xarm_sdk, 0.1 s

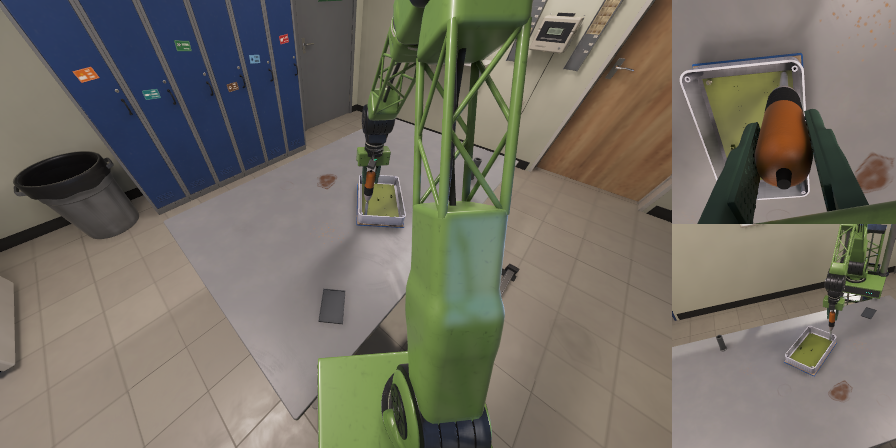R 750 6 211, 0 0 -100, -1 100 0, 36. Base. Head -4 46. Camera 20 189 745, 69 -5 -72, -7 -100 0
arm.set_servo_cartesian([750.0, 6.5, 211.3, -179.9, 0.0, -179.5])
arm.set_gripper_position(291)
base.move(0.0, 0.0, 0.0)
head.move(-4.0, 46.0)

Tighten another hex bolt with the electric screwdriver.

arm.set_servo_cartesian([750.0, 6.4, 211.0, -179.9, -0.1, -179.4])
arm.set_gripper_position(0)
base.move(0.1, -0.1, 0.0)
